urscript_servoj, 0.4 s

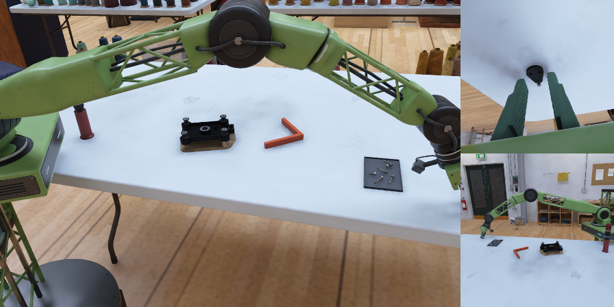R joints 19 70 51 -6 30 -168, 1182 -406 14, 42 -21 -88, 44 90 0, 30. Torso joints 616. Base. Camera 503 -1041 653, 15 84 -52, 98 -21 -7
servoj([0.3364, 1.2217, 0.8980, -0.1096, 0.5296, -2.9334])
rq_move(183)
set_torso([0.616])
set_base([0.000, 0.000, 0.0000])

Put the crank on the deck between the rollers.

servoj([0.3374, 1.2316, 0.8946, -0.1100, 0.5223, -2.9335])
